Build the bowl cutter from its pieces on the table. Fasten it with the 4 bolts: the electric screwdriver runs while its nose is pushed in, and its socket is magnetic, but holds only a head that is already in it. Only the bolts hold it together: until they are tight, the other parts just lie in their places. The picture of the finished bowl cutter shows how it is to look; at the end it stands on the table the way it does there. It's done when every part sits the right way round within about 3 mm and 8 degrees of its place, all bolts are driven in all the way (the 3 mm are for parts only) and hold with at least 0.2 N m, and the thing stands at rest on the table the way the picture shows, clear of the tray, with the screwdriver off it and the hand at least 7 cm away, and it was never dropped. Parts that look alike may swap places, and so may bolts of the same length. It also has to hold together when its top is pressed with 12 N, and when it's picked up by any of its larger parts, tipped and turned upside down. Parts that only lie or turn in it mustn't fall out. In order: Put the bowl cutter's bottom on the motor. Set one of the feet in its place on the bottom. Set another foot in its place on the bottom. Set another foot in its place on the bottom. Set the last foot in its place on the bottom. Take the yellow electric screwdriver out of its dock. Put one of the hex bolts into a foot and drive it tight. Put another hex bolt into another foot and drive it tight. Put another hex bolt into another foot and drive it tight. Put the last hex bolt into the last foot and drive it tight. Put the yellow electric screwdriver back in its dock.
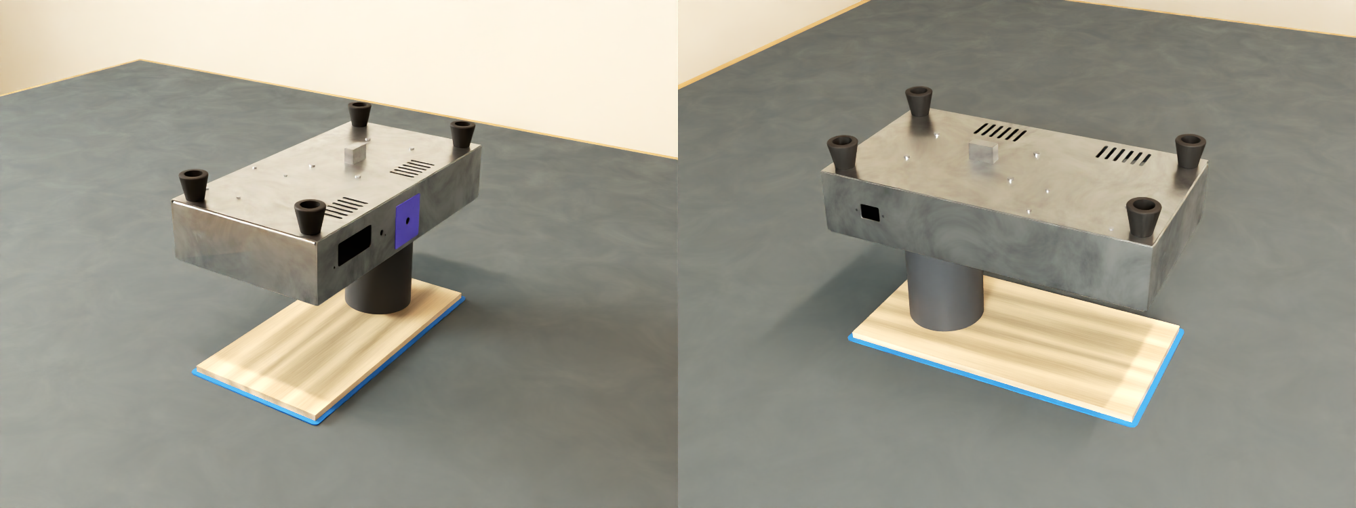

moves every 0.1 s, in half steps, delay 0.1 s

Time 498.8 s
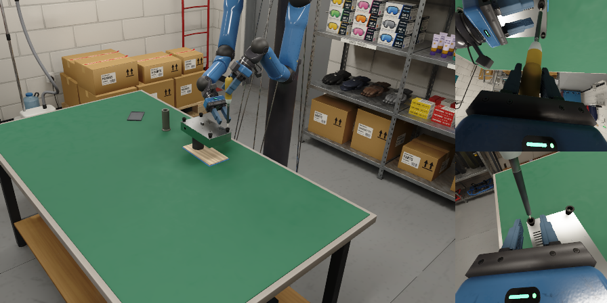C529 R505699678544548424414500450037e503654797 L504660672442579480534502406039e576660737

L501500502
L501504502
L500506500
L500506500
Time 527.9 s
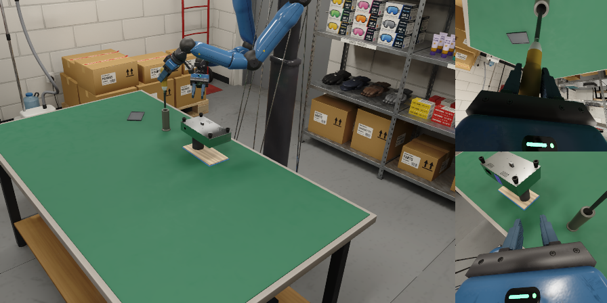C529 R469701756494556417400495503037e539657847 L424675749442579522466501406039e536647745

L499534498500498500500
L499542498
L500548500
L501548502
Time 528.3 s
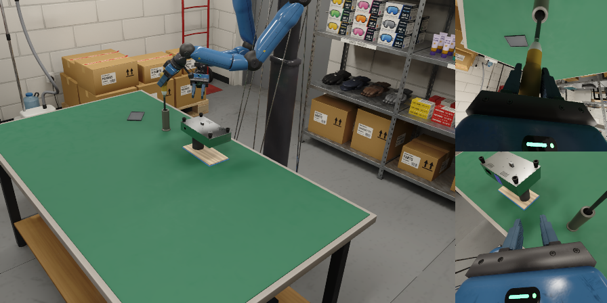C529 R469701756494556417400495503037e539657847 L424683749442579521468501405039e537647745

L501548502
L502546499
L502540499
L502534499
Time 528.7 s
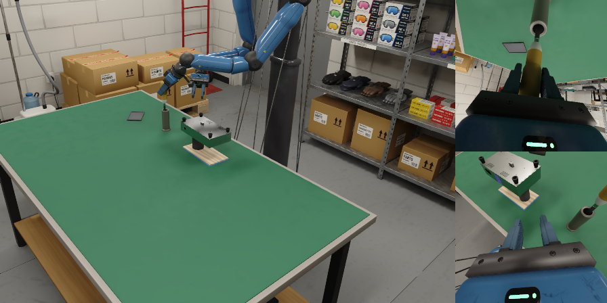C529 R469701756494556417400495503037e539657847 L424694749442579521468501405039e538647745

L500526500
L500518500
L502508499
hold
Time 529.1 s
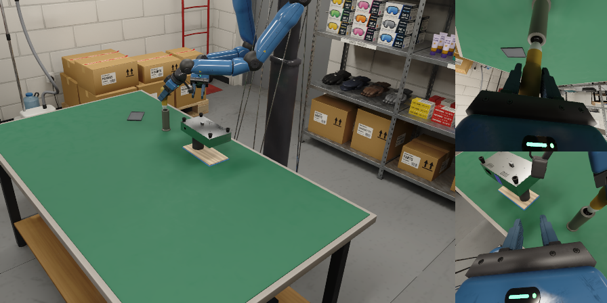C529 R469701756494556417400495503037e539657847 L424700749442579521468501405039e537647745

hold
hold
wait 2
L500502500
L501506502
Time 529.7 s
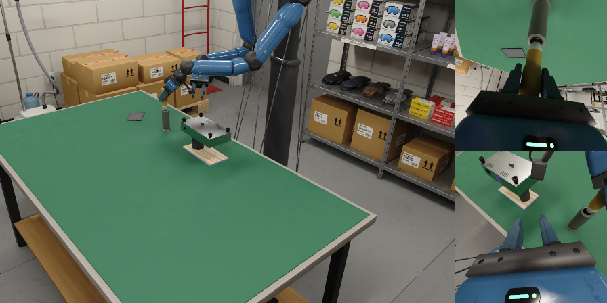C529 R469701756494556417400495503037e539657847 L424701748442579521468501405039e537647745

L501508502
L501510502
L501512502
hold
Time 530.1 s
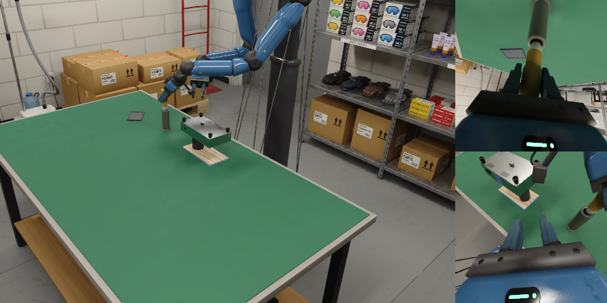C529 R469701756494556417400495503037e539657847 L424702749441578521468501405039e537647745

hold
L501510502501500497500
hold
hold
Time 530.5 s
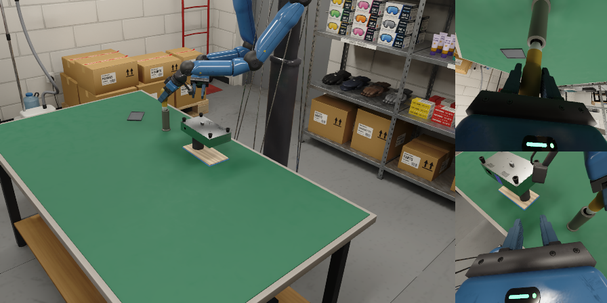C529 R469701756494556417400495503037e539657847 L424702749442578521468501405039e537647745

R498500501
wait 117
L503506501
L504500500
L506500500
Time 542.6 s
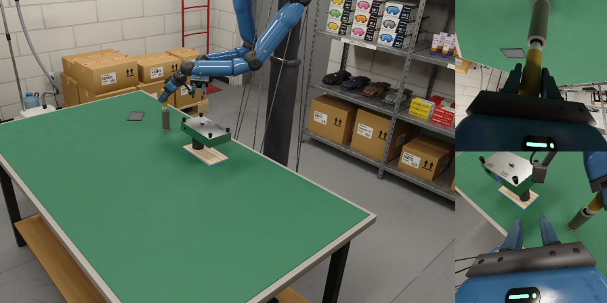C529 R469701756494556417400495503037e539657847 L424702749441578521468501405039e537647745

hold
L502498499
L502500499
hold
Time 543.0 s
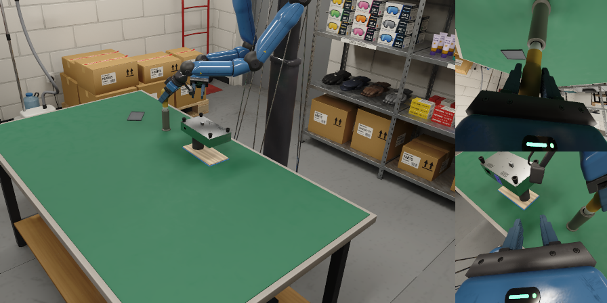C529 R469701756494556417400495503037e539657847 L425703749442579521468502405039e538648745

hold
hold
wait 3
L501502502
L501506502
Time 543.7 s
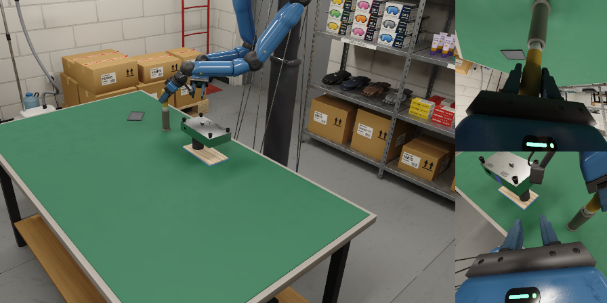C529 R469701756494556417400495503037e539657847 L425703748442579521468502405039e538648745

L500506500
L502506499
L502506499
L503504501
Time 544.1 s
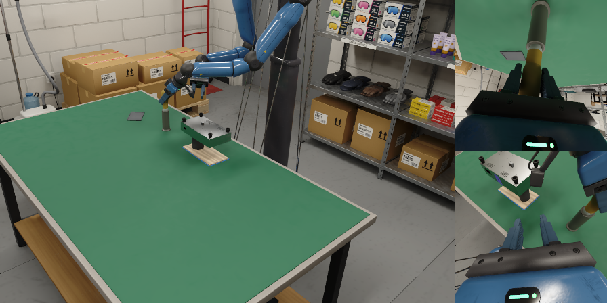C529 R469701756494556417400495503037e539657847 L424705748442579521468501405039e537647745

L501506502
hold
L501508502
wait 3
L501506502
hold
hold
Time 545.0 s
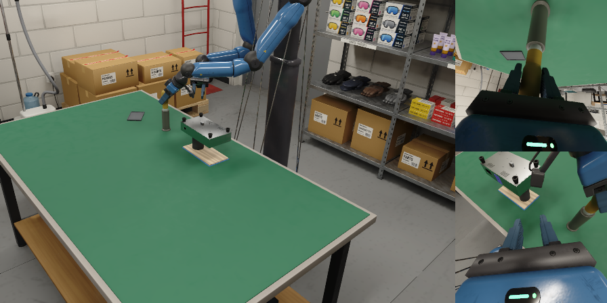C529 R469701756494556417400495503037e539657847 L425705748442579521468501405039e537647745

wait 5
L501508502501502497521
hold
hold
L501508502500500500500
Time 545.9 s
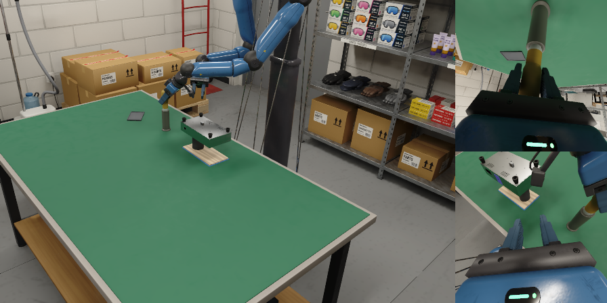C529 R469701756494556417400495503037e539657847 L424705748442579521467502406039e537647745

hold
hold
L504496499
L514486497
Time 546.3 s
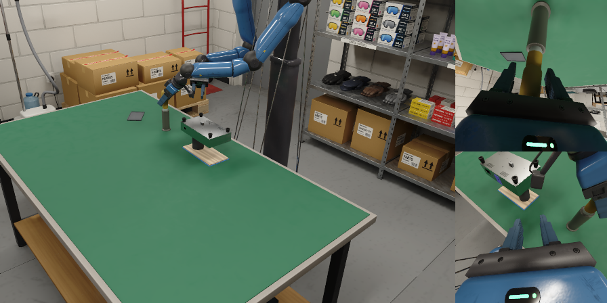C529 R468701756494556417400495503037e539657847 L424706749442579521467502406060e537647745

L521474494
L528460489
L533450485
L533446487
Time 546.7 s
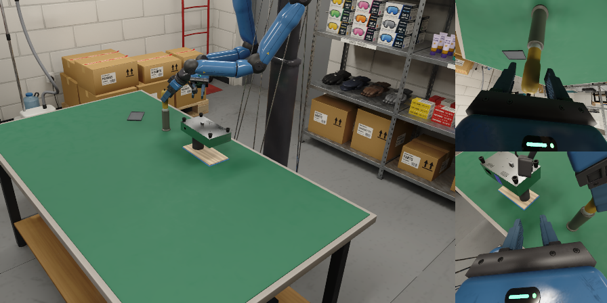C529 R469701756495556417400495503037e539657847 L430699747442579521467502405060e542650745

L532446487
L528452489
L522460491
L515470494
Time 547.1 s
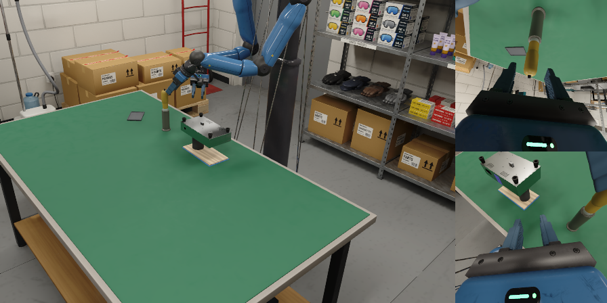C529 R469701756494556417400495503037e539657847 L437687744442579521467502405060e548653744

L509478496
L506488498
hold
hold
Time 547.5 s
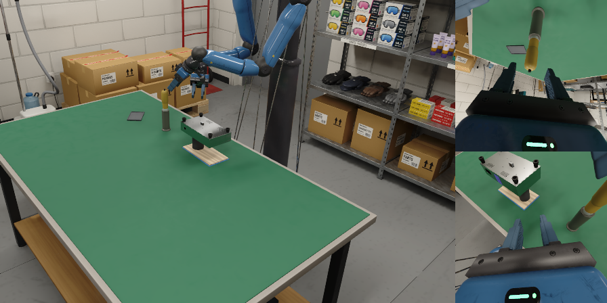C529 R469701756494556417400495503037e539657847 L438684743442579521467502405060e550654744

hold
hold
hold
L500500500
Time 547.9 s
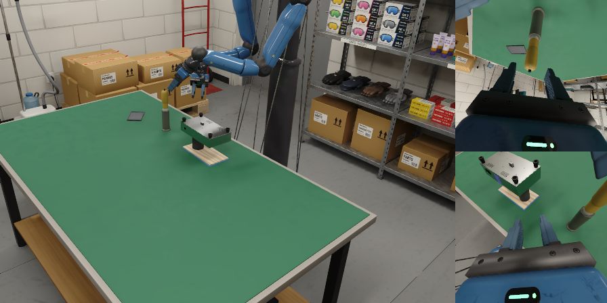C529 R469701756494556417400495503037e539657847 L438684743442579521467502405060e550654744

hold
hold
hold
hold
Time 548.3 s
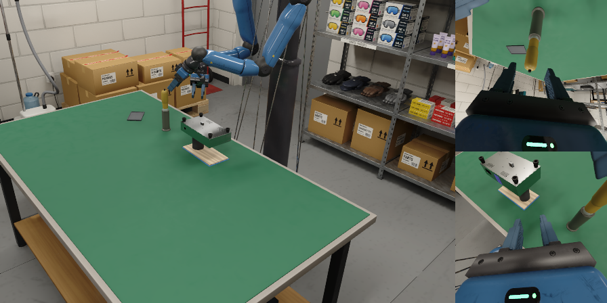C529 R469701756494556417400495503037e539657847 L438684743442579521467502405060e550654744

done
